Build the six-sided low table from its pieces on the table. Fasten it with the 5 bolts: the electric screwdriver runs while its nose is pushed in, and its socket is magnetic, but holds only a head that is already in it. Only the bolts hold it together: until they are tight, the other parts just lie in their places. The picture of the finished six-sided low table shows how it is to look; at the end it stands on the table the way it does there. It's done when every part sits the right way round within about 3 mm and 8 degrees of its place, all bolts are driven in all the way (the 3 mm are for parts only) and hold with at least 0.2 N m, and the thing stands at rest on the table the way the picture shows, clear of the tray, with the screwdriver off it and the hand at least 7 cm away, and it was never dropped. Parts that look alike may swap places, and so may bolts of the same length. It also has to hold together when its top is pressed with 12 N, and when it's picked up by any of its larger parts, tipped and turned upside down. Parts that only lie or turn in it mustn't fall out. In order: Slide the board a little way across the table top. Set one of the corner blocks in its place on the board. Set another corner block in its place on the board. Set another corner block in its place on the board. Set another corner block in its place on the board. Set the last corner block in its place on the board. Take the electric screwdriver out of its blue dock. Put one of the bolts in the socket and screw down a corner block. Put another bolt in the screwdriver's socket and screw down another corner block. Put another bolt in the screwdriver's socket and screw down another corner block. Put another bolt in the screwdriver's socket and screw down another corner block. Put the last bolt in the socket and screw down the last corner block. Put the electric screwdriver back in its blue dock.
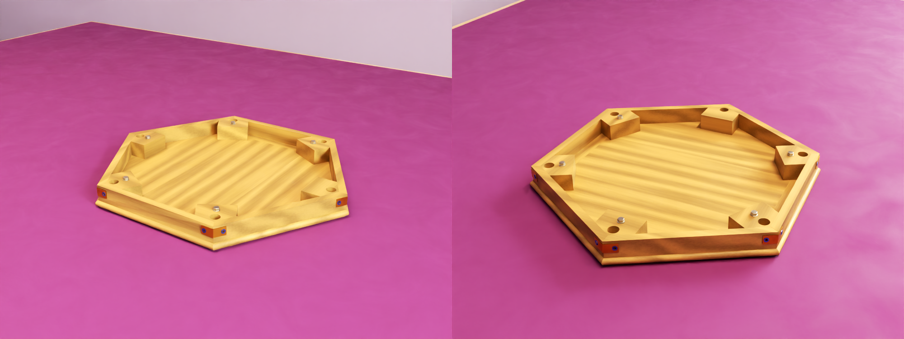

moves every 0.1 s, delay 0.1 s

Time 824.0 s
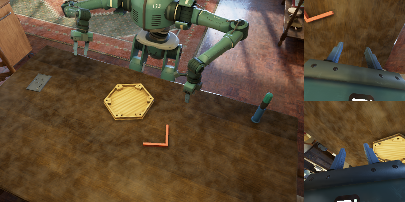C550 R396717516486588454575540553050e370692600 L552735452498600497552504585060e607664503

L552489497501477500500
L553489498501477499500
L553489498500477499500
L553490498500476499500
L553490497500476499500
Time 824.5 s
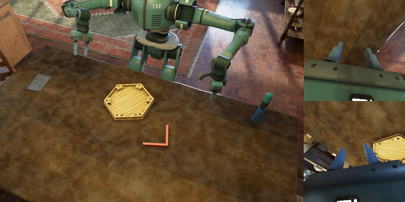C550 R396717516486588454575540553050e370692600 L582728452499600497509503600060e618670517

L553491497500477500500
L553491497500477500500
L553492498500477499500
L552491498500476499500
L552491498500477499500
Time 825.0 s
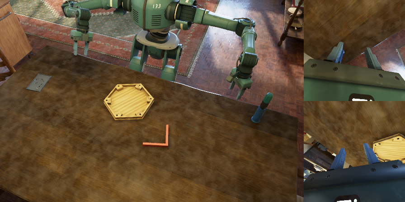C550 R396717516486588454575540553050e370692600 L610723452501600497467503594060e622674524

L551491497500477499500
L552491498500477499500
L550492498500477500500
L548494498500479499500
L541497498500482499500
